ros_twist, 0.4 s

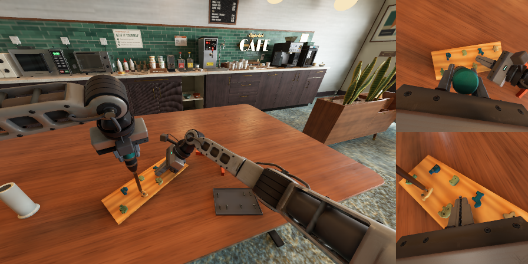R 551 69 23, 1 73 -69, 100 0 1, 2. L 472 126 185, 39 14 -91, 34 -94 0, 33. Base. Head -10 31. Camera 127 -16 446, 85 -15 -51, -18 -98 0

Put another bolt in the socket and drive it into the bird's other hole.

right_twist: {linear: {x: 0.000, y: 0.000, z: 0.000}, angular: {x: 0.00, y: 0.00, z: 0.00}}
right_gripper: {position: 0.004}
left_twist: {linear: {x: 0.003, y: -0.001, z: -0.004}, angular: {x: -0.02, y: 0.00, z: 0.00}}
left_gripper: {position: 0.023}
cmd_vel: {linear: {x: 0.000, y: 0.000}, angular: {z: 0.000}}
head: {pan: 0.00, tilt: 0.00}
